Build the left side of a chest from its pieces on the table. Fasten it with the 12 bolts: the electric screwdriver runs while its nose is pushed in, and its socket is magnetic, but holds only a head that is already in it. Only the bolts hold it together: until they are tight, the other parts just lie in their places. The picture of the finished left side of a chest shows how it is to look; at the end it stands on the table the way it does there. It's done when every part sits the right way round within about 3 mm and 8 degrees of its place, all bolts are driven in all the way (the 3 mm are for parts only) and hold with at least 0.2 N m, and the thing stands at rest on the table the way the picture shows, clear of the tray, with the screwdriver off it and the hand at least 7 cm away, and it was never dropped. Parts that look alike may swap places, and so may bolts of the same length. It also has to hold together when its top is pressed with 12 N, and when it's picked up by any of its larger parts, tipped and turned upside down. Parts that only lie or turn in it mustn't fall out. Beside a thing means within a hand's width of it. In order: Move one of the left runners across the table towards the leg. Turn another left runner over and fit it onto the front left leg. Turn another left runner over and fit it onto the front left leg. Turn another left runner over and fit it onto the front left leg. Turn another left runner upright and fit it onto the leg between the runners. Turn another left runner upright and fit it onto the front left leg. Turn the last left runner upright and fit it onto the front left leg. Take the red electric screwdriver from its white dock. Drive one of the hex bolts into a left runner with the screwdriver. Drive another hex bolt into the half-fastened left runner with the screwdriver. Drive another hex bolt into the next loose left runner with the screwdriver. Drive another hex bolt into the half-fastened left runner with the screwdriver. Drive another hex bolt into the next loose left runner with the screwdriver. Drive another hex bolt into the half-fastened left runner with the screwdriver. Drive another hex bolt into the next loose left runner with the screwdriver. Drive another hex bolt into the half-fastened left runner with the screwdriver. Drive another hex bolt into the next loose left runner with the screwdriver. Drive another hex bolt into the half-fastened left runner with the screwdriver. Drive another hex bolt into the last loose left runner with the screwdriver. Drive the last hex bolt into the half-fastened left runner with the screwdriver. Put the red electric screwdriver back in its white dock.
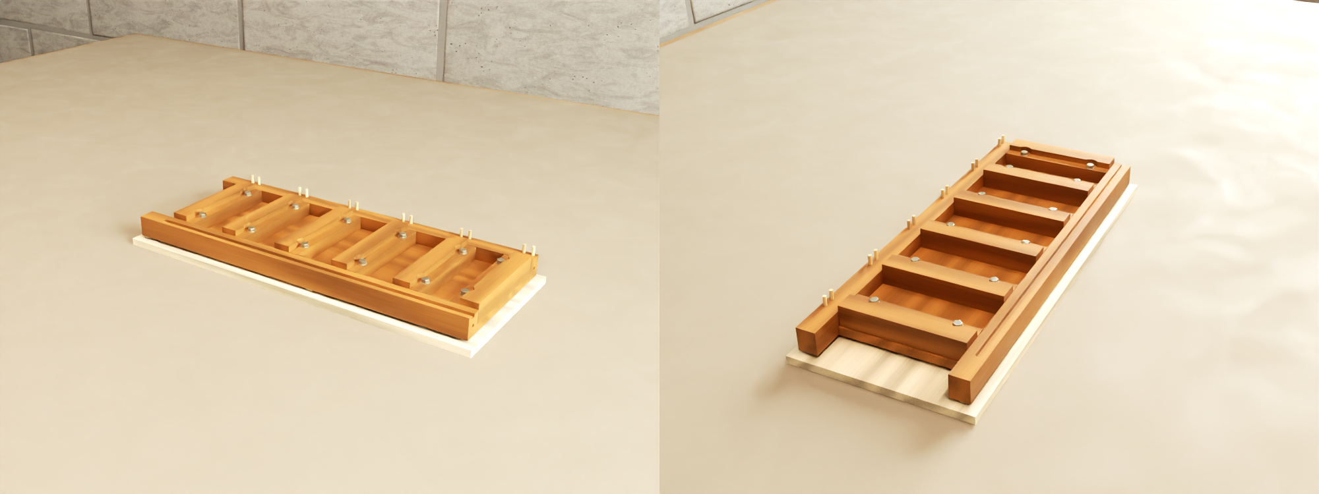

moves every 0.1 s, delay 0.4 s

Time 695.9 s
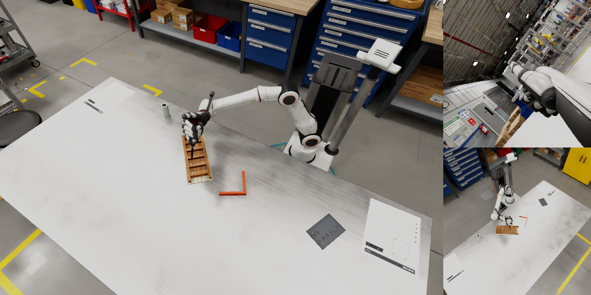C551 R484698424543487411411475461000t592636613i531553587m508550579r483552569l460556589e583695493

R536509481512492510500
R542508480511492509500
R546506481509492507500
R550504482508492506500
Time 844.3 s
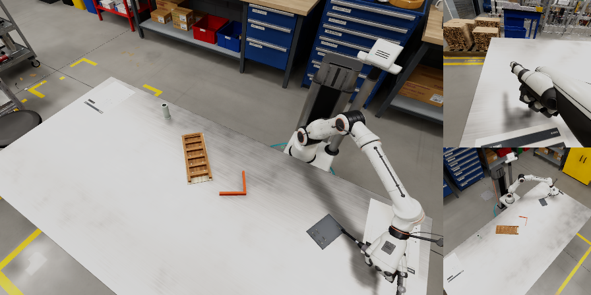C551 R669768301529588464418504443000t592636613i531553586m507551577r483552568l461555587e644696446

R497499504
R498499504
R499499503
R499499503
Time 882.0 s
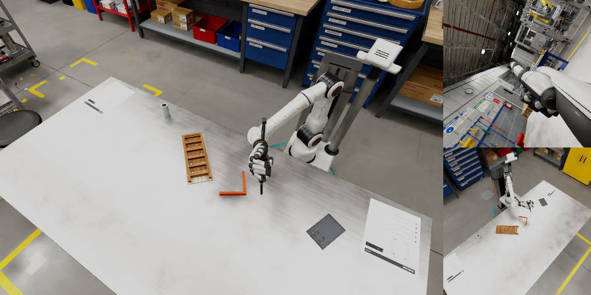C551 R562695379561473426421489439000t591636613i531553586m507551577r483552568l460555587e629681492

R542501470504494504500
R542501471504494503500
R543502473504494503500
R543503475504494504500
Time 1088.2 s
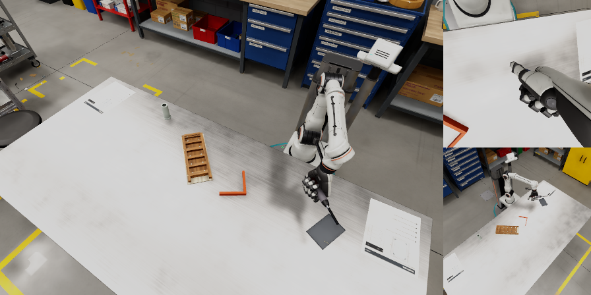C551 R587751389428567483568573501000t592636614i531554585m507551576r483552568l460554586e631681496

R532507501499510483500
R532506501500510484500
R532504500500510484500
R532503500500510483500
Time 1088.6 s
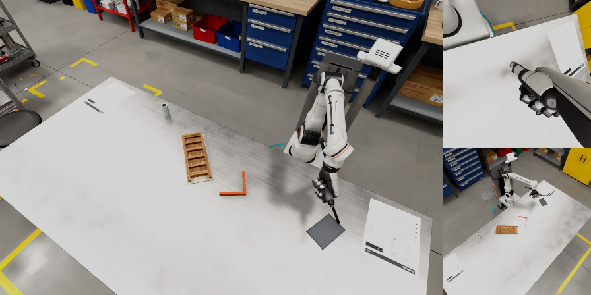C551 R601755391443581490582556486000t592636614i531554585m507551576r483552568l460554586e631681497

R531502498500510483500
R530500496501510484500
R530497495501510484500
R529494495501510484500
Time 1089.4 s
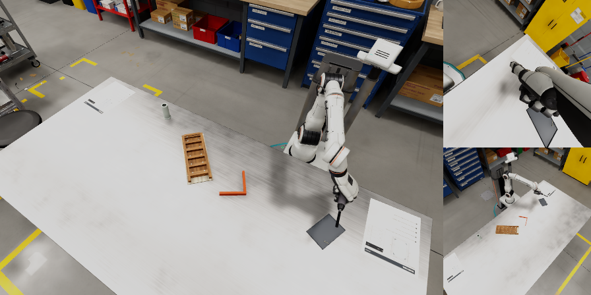C551 R632759389484599505590517459000t592636614i531554585m507551576r483552568l460554586e631681495

R522485491502510484500
R519484489502510485500
R517483488503510485500
R516483487503510484500
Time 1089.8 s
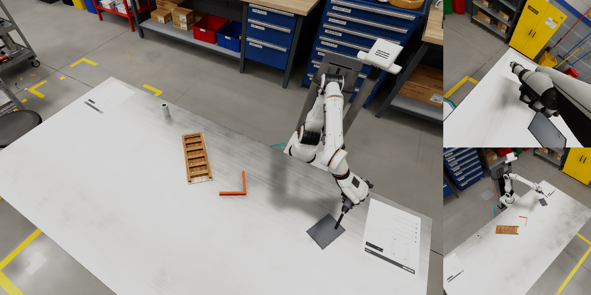C551 R647754386511599511583497444000t592636614i531554585m507551576r483552568l460554586e630681493

R514483487503510485500
R512482487503510485500
R509481486503509485500
R506480485503509485500
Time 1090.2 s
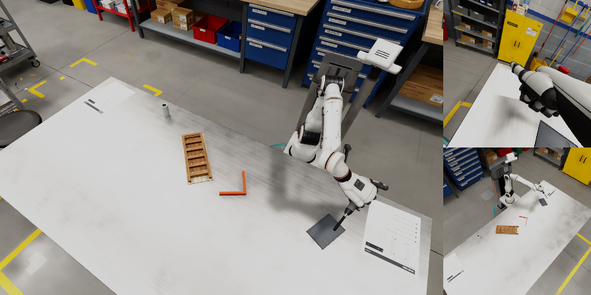C551 R657747381536593513571482432000t592636614i531554585m507551576r483552568l460554586e630681490

R503480484504510485500
R501479485504510485500
R499479484504509485500
R497479482504509485500
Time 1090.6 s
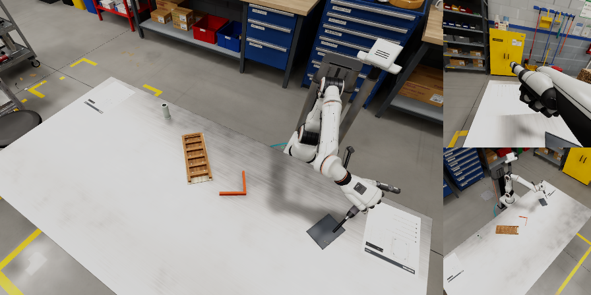C551 R662740375555583513558474423000t592636614i531554585m507551576r483552568l460554586e629682487

R495480481504509485500
R492481482504509485500
R490482483504509486500
R488482485504508487500
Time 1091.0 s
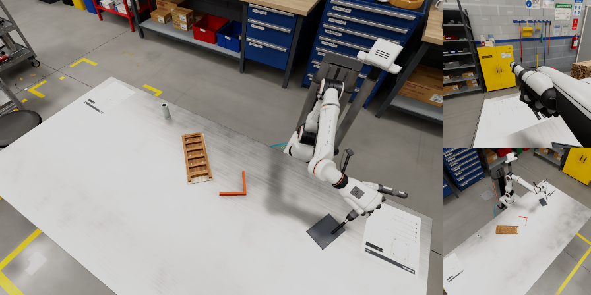C551 R664730367574566510539469414000t592636614i531554586m507551576r483552568l460554586e628682484

R487484486504508487500
R485486486504508487500
R484487486505507487500
R483489486505507488500
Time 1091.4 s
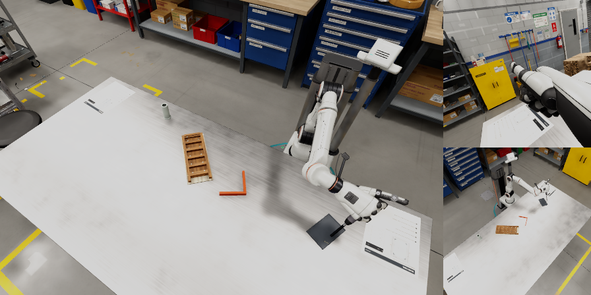C551 R661720358588547504521468407000t592636614i531554586m507551576r483552568l460554586e626682480

R482490486504507488500
R481492487504507487500
R481494488505506488500
R479495487505506488500
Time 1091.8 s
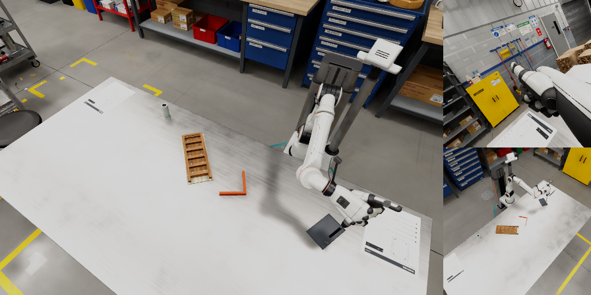C551 R655713351596527497504473404000t592636614i531554586m507551576r483552568l460554586e624683476

R479498487504506489500
R481502489504506490500
R485503491504504492500
R489505493504503495500
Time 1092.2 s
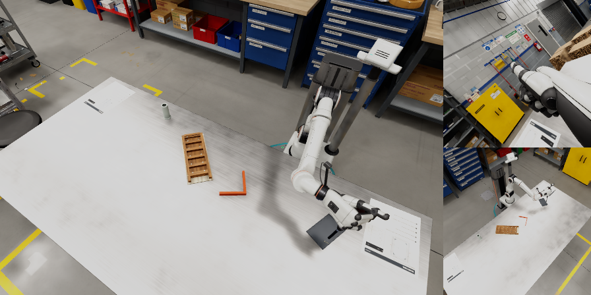C551 R645709343599505488489482402000t592636614i531554586m507551576r483552568l460554586e621684472

R493505496502502497500
R497505499501501499500
R499504500
R500500501500500502500
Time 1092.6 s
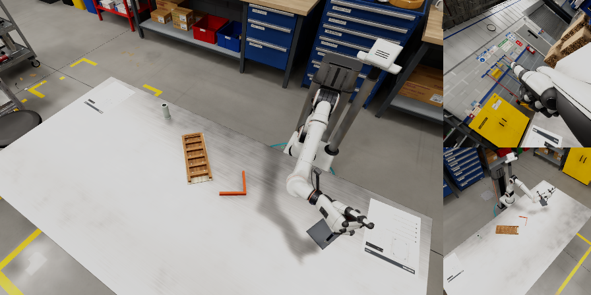C551 R639710338598493483482489402000t592636614i531554586m507551576r483552568l460554586e620685469

R501498501500500503500
hold
R500498502
hold
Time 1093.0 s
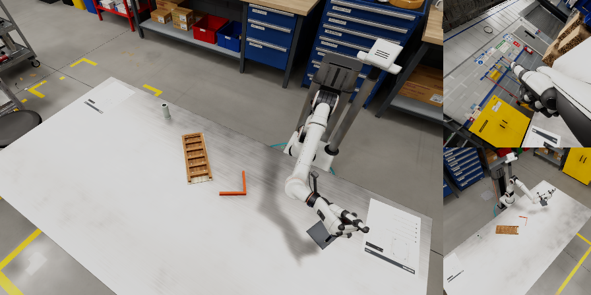C551 R637712337598491481481491402000t592636614i531554586m507551576r483552568l460554586e619686467

hold
hold
hold
hold
hold
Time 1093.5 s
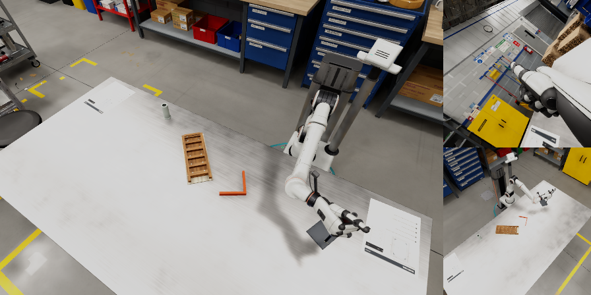C551 R638712337598493481481491402000t592636614i531554586m507551576r483552568l460554586e619686467

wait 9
R500499501
R500500502
R499501503
R499502502
R500502502
R501501502
R500500502
hold
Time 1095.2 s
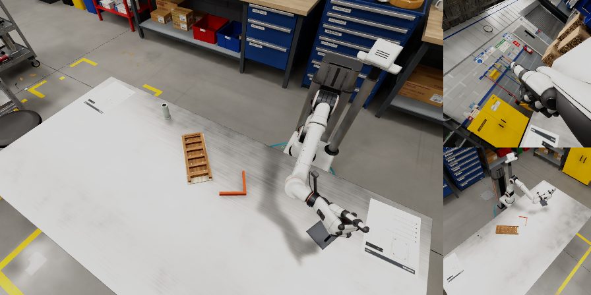C551 R637713338598493481481491402000t592636614i531554586m507551576r483552568l460554586e619686467

R500500501
hold
hold
hold
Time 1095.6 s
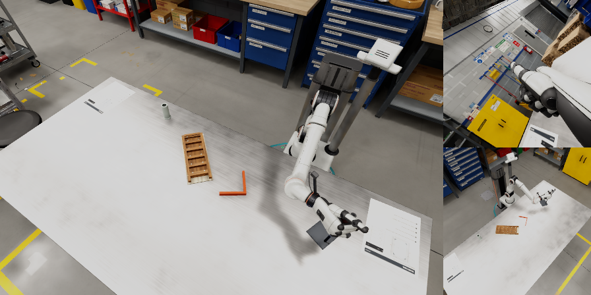C551 R637714338598493481481491402000t592636614i531554586m507551576r483552568l460554586e619686467

R499500502500500501500
hold
R500498501
hold
hold
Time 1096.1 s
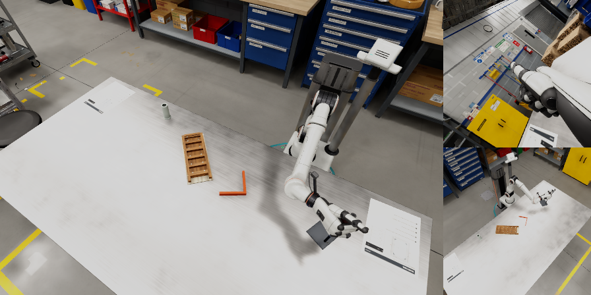C551 R638714338598493481481491402000t592636614i531554586m507551576r483552568l460554586e619686467

hold
hold
hold
hold
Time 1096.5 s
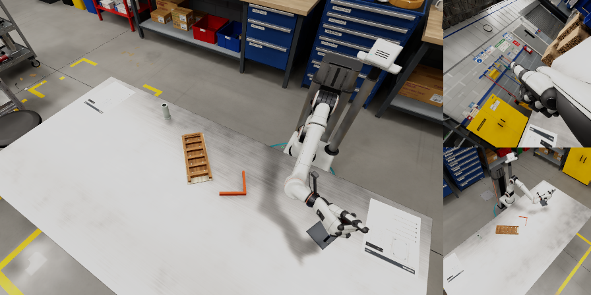C551 R638714338598493481481491402000t592636614i531554586m507551576r483552568l460554586e619686467

hold
hold
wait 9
R500499502
hold
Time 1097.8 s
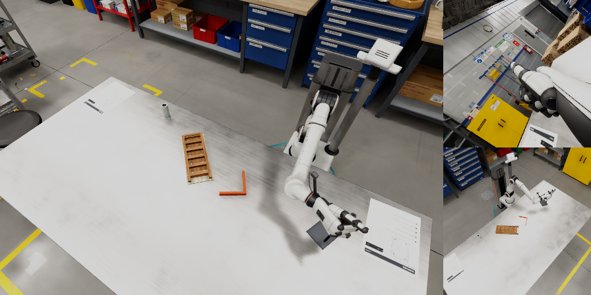C551 R637714338598493481481491402000t592636614i531554586m507551576r483552568l460554586e619686467

R499500500500503501500
R498500498500507501500
R498500497500511501500
R498500496500513500500
R497500495500515500500
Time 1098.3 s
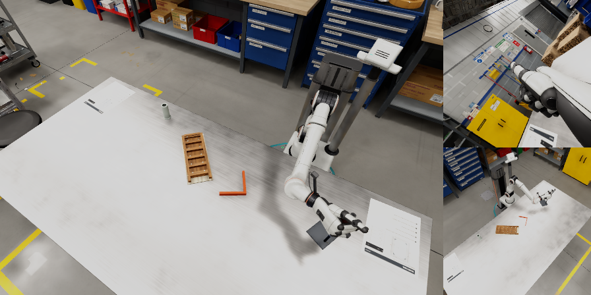C551 R637714337598493480479491403000t592636614i531554586m507551576r483552568l460554586e619686468

R496500494500517500500
R495499494500517500500
R495499494501517500500
R495499494501517500500
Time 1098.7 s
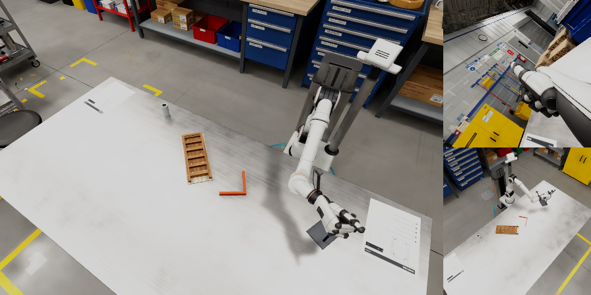C551 R636714334592493462462490408000t592636614i531554586m507551576r483552568l460554586e623684474

R496499495500516500500
R496500497500513500500
R496500497501511500500
R497500498501507500500
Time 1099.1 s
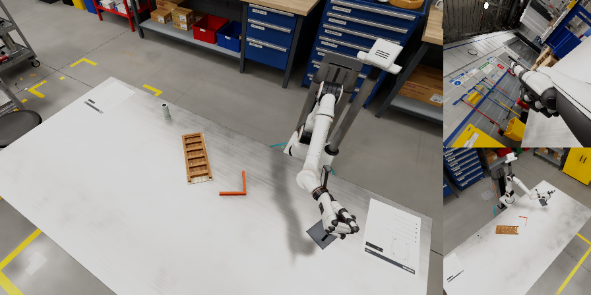C551 R633714330582493444443491418000t592636614i531554586m507551576r483552568l460554586e626682480

hold
R500499501500501500500
hold
R500497501
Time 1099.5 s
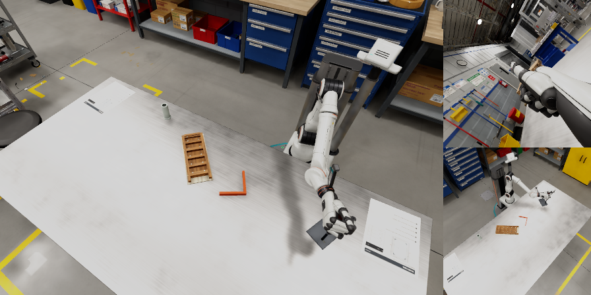C551 R631714327571493430430490429000t592636614i531554586m507551576r483552568l460554586e628682484

R499495501
R499492501
R499489501
R500489501
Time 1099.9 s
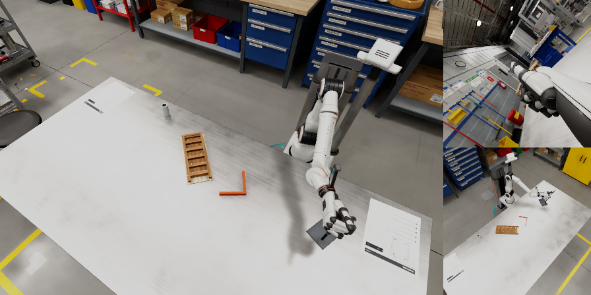C551 R631714327570494429429490430000t592636614i531554586m507551576r483552568l460554586e629682485

R500489501
R500492501
R500495501501500501500
hold
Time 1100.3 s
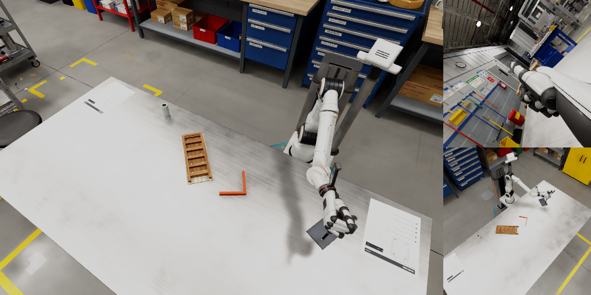C551 R631711327570493429429491430000t592636614i531554586m507551576r483552568l460554586e629682486

hold
hold
hold
hold
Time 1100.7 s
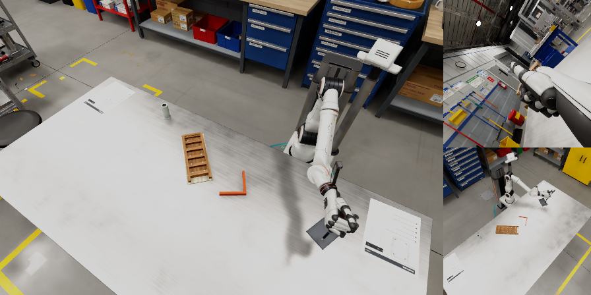C551 R631709327570493429429491430000t592636614i531554586m507551576r483552568l460554586e629682487

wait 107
R500500502
R500502503501497501500
R500504503501495501500
R500504503500496500500
R501503503500497500500
R500501502501497501500
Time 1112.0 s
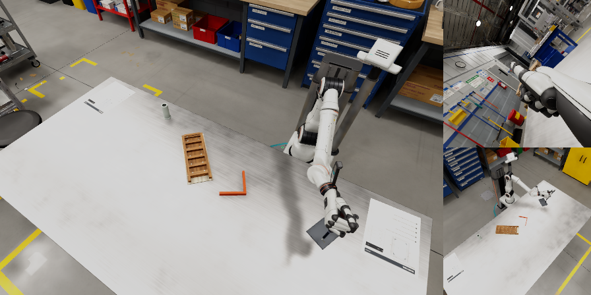C551 R631710327571493430429491430000t592636614i531554586m507551576r483552568l460554586e629682487

hold
R500499501500499501500
hold
hold
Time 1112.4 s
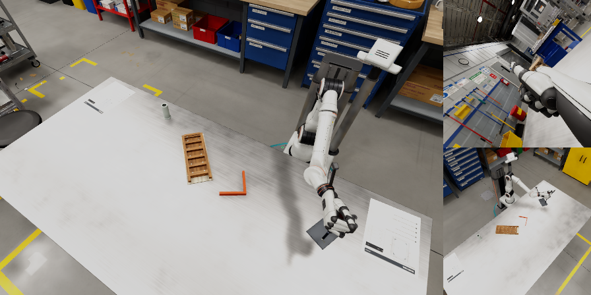C551 R632712328575493434434492426000t592636614i531554586m507551576r483552568l460554586e628682485

hold
hold
hold
hold
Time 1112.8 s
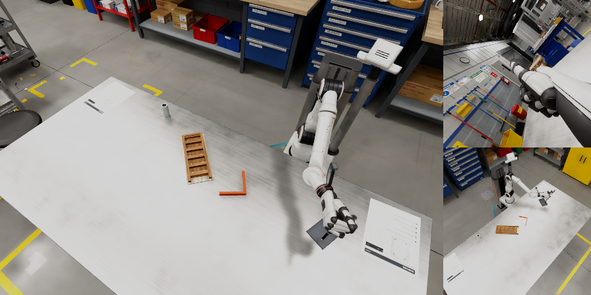C551 R632712328575493435434491425000t592636614i531554586m507551576r483552568l460554586e628682484

hold
hold
hold
R499499502
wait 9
R500499500
R500501500
R500502501
R500501502
R500500502
R500500501
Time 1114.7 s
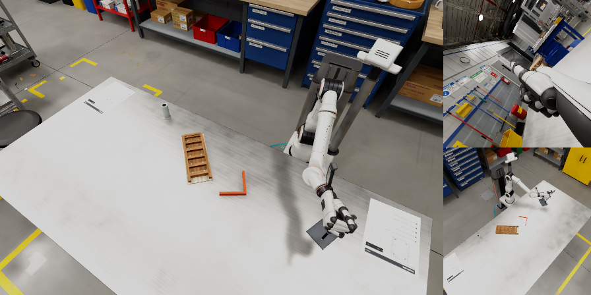C551 R631712328575493435434491425000t592636614i531554586m507551576r483552568l460554586e628682484

R500500501
R500500501
hold
R499500501
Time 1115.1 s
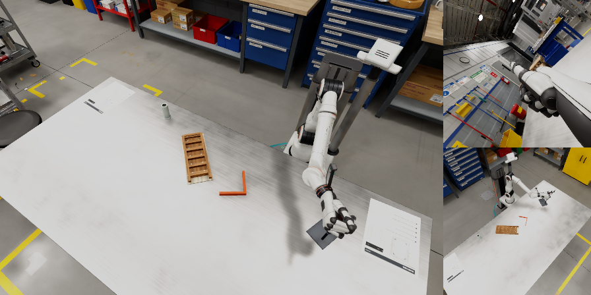C551 R632713328575493435434491425000t592636614i531554586m507551576r483552568l460554586e628682484

hold
R500498501
hold
hold
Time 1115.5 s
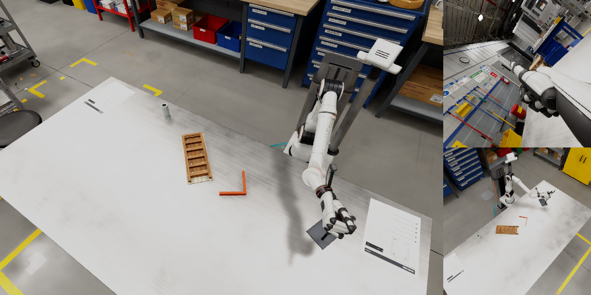C551 R632714328575493435434491425000t592636614i531554586m507551576r483552568l460554586e628682484

hold
hold
hold
hold
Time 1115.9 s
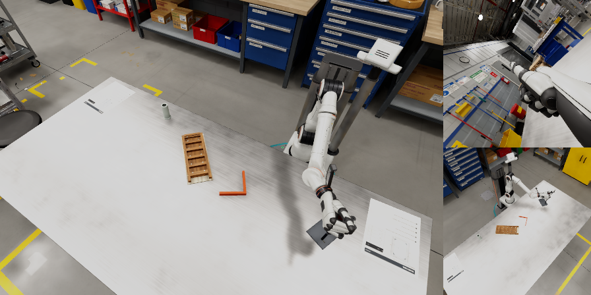C551 R632714328575493435434491425000t592636614i531554586m507551576r483552568l460554586e628682484

hold
hold
hold
hold
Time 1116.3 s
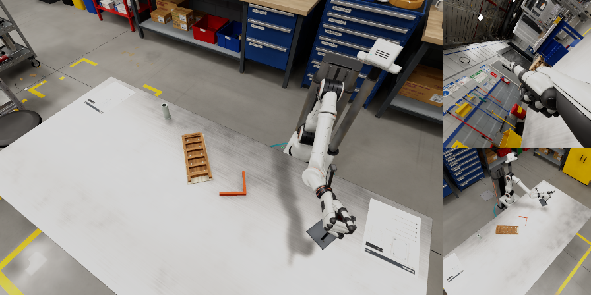C551 R632714328575493435434491425000t592636614i531554586m507551576r483552568l460554586e628682484

hold
hold
hold
hold
hold
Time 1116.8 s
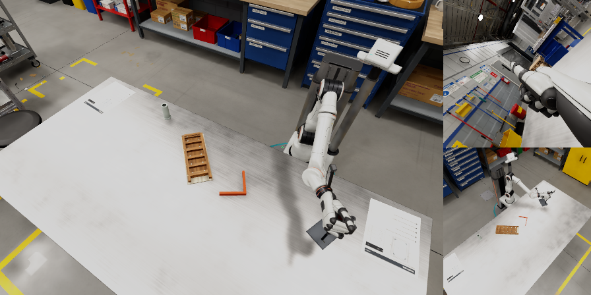C551 R632714328575493435434491425000t592636614i531554586m507551576r483552568l460554586e628682483

hold
hold
R500499501
hold
hold
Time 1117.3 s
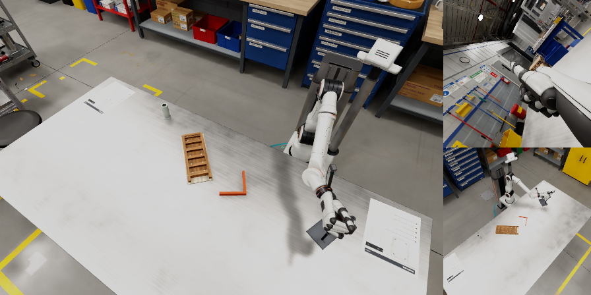C551 R632714328575493435434491425000t592636614i531554586m507551576r483552568l460554586e628682483

R500499501500501501500
R501499501500502501500
R502499501501502501500
R501499500501502500500
R501499500500503500500
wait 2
